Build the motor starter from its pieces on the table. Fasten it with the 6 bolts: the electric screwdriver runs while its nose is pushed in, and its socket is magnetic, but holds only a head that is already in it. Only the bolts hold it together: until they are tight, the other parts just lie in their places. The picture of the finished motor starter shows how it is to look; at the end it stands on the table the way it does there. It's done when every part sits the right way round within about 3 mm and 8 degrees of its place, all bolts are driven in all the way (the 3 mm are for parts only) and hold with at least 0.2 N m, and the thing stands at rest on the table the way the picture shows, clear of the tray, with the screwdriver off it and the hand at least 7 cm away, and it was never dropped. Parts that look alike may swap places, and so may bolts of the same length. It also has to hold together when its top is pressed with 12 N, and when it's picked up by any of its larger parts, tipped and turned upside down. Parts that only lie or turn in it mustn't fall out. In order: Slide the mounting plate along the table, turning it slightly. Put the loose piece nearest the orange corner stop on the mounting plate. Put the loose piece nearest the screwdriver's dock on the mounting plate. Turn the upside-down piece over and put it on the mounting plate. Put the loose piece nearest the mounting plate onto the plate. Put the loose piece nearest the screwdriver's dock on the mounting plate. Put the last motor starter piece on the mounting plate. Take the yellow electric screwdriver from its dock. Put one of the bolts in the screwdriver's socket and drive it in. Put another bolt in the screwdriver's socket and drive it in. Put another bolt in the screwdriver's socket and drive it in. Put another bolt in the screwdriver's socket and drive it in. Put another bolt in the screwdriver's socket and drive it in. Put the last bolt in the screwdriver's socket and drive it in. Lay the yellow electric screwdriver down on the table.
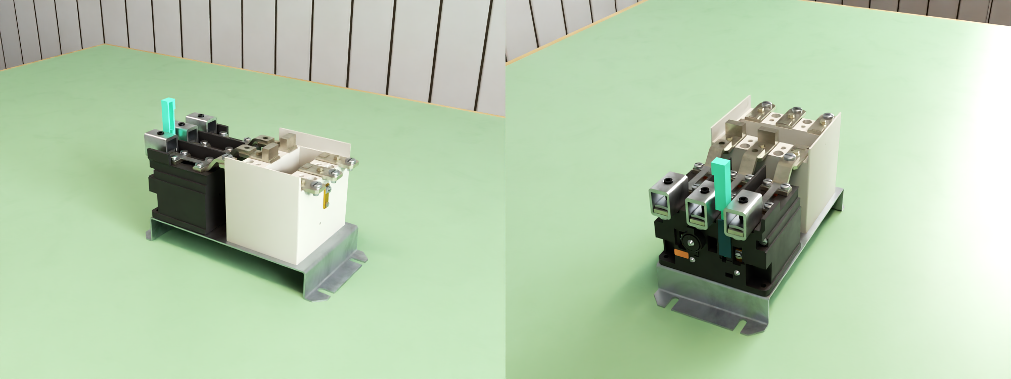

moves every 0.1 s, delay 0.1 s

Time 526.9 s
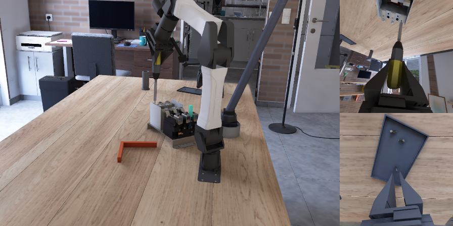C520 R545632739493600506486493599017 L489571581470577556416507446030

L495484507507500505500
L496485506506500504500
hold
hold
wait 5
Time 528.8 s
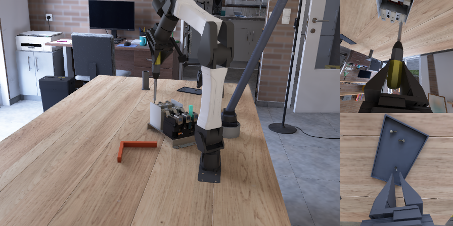C520 R545632739493600506486493599017 L489570581470577556416507446030

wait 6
L495487507
L494492509505500503500
L493494511504500503500
L493496512503501502500
L492498512
L492498512503500502500
L492497512503500502500
L493496511
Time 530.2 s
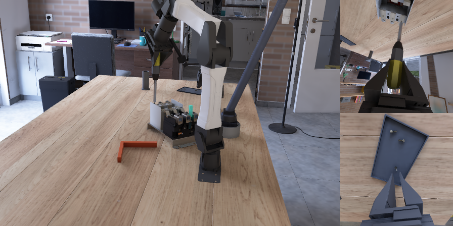C520 R545632739493600506486493599017 L488572582471579555416507446030

L493498510502500502500
L495503508500500500500
L495505506
L495505506
L496503506
L496499506501500501500
L497498505502500501500
L496497505
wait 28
L497495505
L499484503506500504500
L500474501509500506500
L499477503508500506500
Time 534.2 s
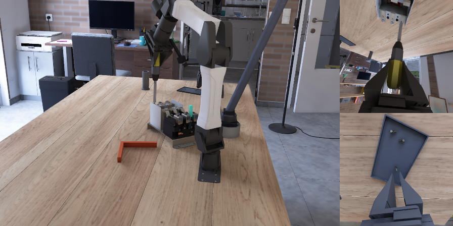C520 R545632739493600506486493599017 L488572582471579555416507446030

L497483505507500505500
L496485505506500505500
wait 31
L498480503508500505500
L500474500510500507500
L499475501509500506500
L497481504507500505500
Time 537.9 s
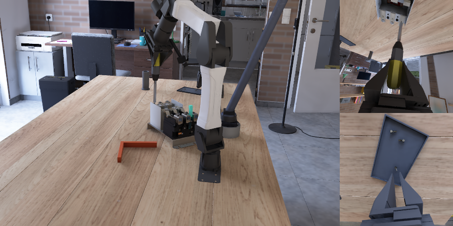C520 R545632739493600506486493599017 L488572582471579555416507446030

L495486506
L495488507
hold
hold
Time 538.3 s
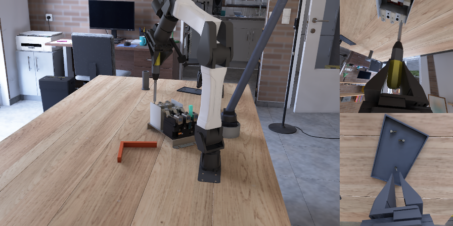C520 R545632739493600506486493599017 L489571581471578555416507446030

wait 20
L496488506505501504500
L498489501503502504500
L499489499
L498487503504501504500
L497485506506500504500
hold
L496484506
hold
hold
hold
hold
hold
hold
hold
hold
hold
hold
hold
hold
hold
hold
hold
hold
hold
hold
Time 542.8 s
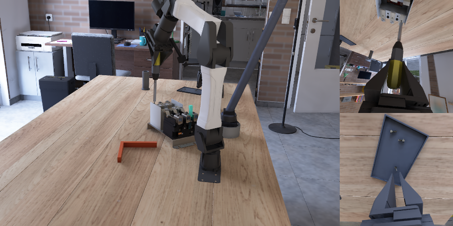C520 R545632739493600506486493599017 L489571582471578555416506447030

hold
hold
hold
hold
L498486505
L501488501504498501500
L502489501
L499487504505499502500
L497485507506500504500
L496484507
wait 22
L495487508
L494491510505500503500
L493494511504500503500
L493496512503500502500
L493497512
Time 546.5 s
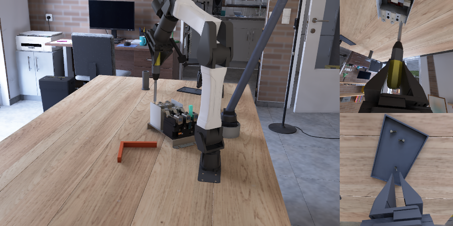C520 R545632739493600506486493599017 L489571582471578555416507446030

L492497512503500502500
L494497509503500502500
L495500506501500501500
L497501505500500500500
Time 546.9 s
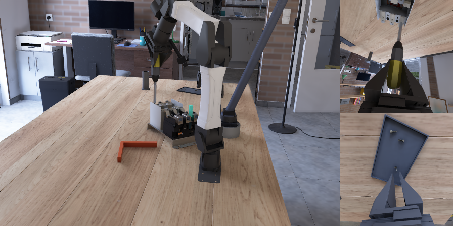C520 R545632739493600506486493599017 L488573582472580554416507446030

L497501505
L497498504501500501500
L498493503503500502500
L498491503
L499491503504500502500
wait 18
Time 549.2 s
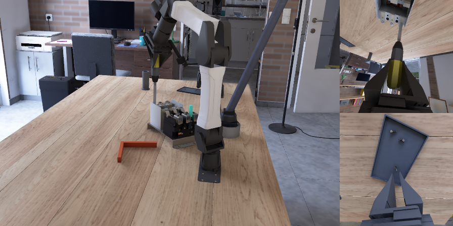C520 R545632739493600506486493599017 L488574582472580553416507446030

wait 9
L499495502502500501500
L500500500500500500500
L502508497496500498500
L504517493492500495500
L507525489488500493500
L509533484484500490500
L511538481482499488500
L513541479481499487500
L514540478481499487500
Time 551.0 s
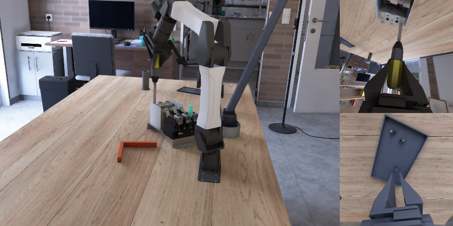C520 R545632739493600506486493599017 L488575582472581552416506446030

hold
hold
L514539478
hold
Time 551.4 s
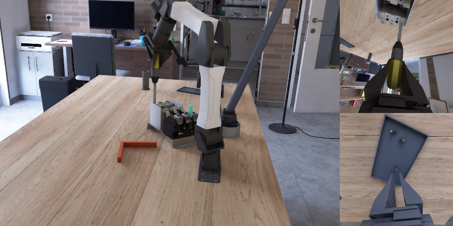C520 R545632739493600506486493599017 L488575582472581552416506446030

hold
hold
L514539477
hold
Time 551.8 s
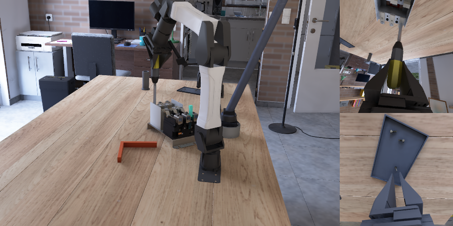C520 R545632739493600506486493599017 L488575582472581552416506446030

hold
hold
hold
hold
